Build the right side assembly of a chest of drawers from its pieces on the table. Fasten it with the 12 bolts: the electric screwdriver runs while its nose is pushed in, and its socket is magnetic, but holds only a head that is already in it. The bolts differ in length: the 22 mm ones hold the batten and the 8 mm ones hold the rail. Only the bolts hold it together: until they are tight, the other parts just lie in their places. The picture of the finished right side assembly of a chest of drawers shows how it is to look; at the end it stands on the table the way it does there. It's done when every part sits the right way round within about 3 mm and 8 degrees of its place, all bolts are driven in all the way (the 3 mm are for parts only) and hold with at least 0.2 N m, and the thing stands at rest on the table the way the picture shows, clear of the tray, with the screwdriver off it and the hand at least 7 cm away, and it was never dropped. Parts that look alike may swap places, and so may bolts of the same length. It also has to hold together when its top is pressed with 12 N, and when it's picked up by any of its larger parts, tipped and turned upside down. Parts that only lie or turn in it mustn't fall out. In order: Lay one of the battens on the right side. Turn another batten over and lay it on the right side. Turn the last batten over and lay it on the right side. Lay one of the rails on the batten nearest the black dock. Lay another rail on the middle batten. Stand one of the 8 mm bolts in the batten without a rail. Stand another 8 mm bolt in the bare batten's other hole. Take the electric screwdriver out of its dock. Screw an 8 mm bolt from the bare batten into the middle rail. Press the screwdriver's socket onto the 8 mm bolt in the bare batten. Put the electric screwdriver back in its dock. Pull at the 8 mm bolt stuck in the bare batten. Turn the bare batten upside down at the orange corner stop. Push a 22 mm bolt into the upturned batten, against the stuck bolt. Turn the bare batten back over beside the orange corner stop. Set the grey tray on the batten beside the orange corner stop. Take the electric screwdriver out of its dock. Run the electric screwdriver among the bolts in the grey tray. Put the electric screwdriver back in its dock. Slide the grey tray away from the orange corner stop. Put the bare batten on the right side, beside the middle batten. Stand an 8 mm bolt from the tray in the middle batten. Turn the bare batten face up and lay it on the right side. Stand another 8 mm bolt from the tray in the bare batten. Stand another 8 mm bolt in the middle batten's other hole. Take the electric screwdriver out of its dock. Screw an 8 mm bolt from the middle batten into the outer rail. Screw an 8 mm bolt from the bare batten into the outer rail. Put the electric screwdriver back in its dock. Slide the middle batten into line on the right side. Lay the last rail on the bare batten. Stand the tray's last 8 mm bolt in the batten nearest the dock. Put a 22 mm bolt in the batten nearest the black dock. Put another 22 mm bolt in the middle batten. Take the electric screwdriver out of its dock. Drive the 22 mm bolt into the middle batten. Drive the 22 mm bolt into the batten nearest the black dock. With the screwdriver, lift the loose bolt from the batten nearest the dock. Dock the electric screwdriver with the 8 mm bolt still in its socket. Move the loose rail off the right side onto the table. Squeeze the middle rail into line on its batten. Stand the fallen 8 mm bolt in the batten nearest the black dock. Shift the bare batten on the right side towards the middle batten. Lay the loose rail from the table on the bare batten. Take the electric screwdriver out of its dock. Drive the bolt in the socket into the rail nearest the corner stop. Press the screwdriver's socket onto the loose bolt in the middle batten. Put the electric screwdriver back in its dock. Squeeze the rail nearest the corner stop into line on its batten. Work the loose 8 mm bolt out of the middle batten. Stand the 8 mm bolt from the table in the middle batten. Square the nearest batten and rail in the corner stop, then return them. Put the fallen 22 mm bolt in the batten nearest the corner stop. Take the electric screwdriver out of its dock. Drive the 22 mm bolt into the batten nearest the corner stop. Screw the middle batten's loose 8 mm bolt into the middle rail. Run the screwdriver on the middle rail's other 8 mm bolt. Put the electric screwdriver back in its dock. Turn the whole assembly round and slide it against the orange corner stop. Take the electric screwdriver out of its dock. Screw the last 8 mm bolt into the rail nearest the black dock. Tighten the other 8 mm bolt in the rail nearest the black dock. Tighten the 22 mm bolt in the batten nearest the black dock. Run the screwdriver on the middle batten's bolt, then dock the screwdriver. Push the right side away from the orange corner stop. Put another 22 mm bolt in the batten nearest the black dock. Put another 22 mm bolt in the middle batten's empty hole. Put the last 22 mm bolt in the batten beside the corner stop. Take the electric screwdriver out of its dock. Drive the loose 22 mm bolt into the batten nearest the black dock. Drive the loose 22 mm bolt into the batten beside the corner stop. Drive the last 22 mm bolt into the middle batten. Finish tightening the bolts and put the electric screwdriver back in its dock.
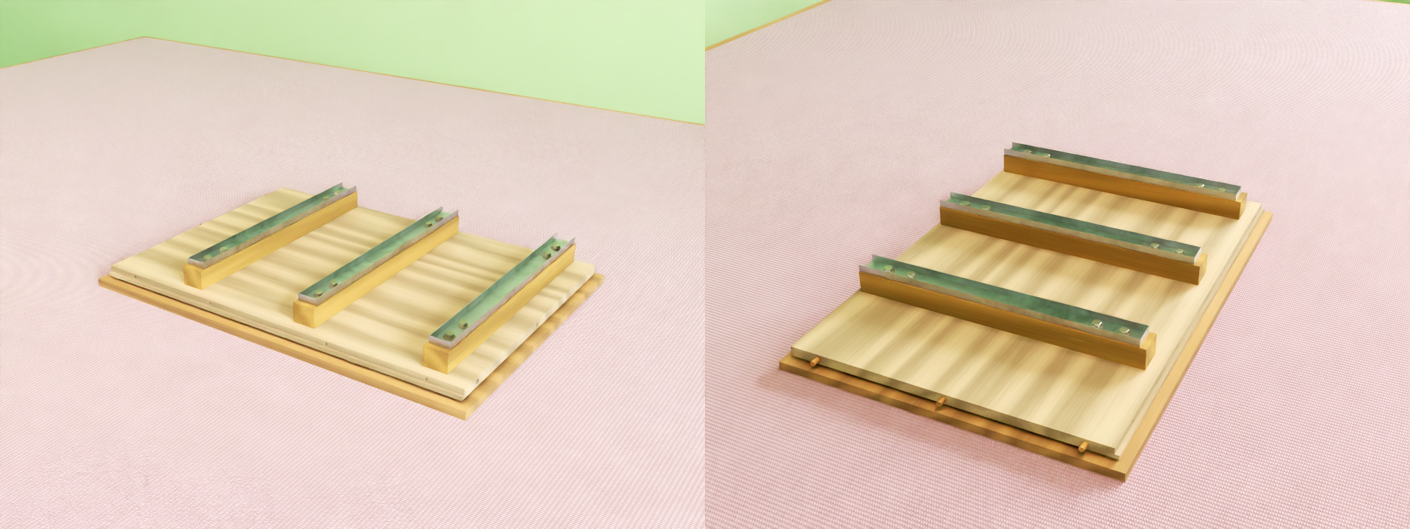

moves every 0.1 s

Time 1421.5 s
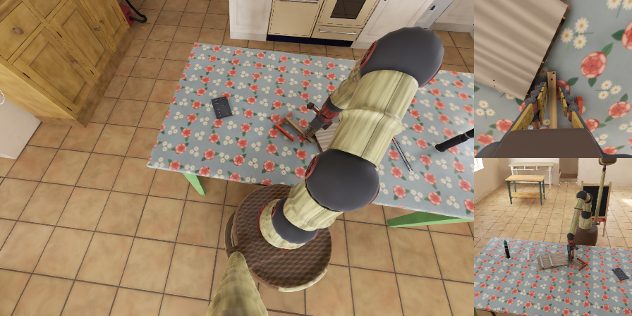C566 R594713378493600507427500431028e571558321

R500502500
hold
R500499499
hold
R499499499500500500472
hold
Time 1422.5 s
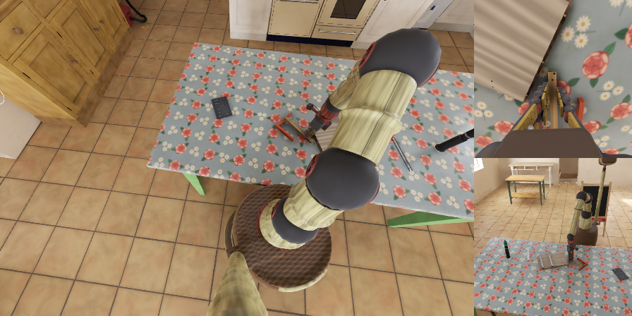C566 R594714378493600507427500431017e571559321

hold
hold
hold
hold
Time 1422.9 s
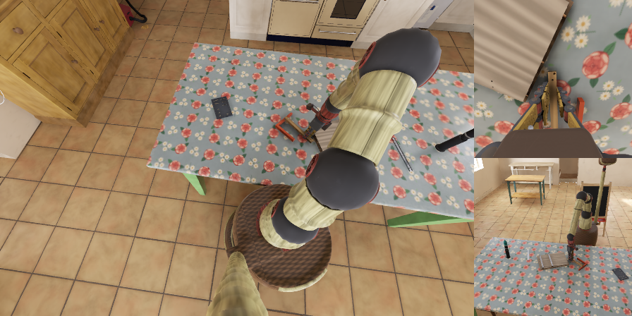C566 R594714378493600507427500431016e571559321

hold
hold
hold
hold
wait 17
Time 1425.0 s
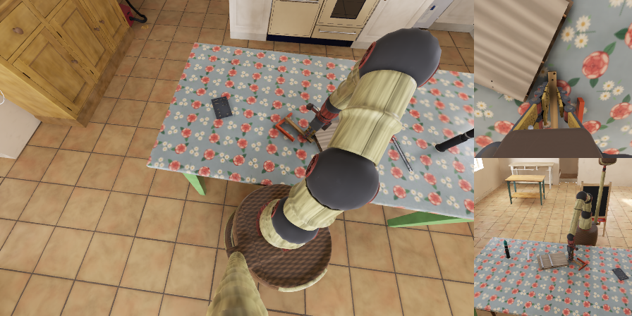C566 R594714378493600507427500431016e571559321

hold
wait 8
R500497499
R500496499
R500493499
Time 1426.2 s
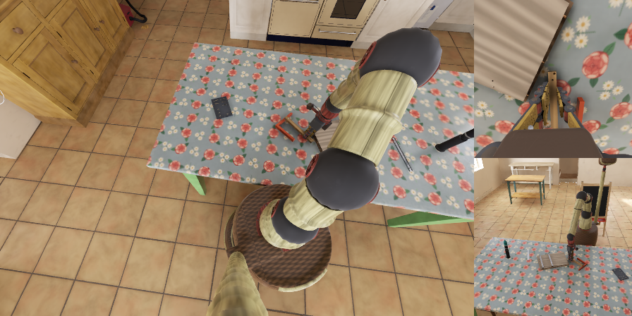C566 R594714378493600507427500431016e571558321

R500490498
R500487498
R499485498
R498484499
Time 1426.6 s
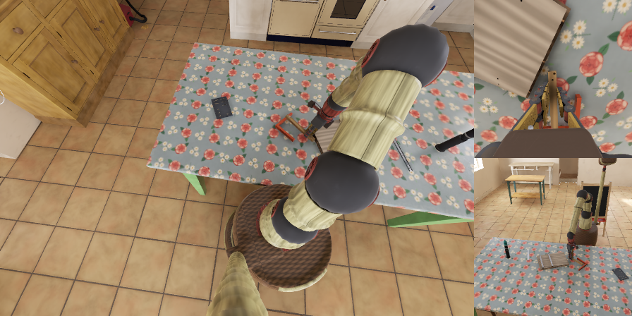C566 R594709378493600507427500431016e570556319

R498483500500498500500
R497485502499495499500
R494488502499491499500
R490491504499486499500
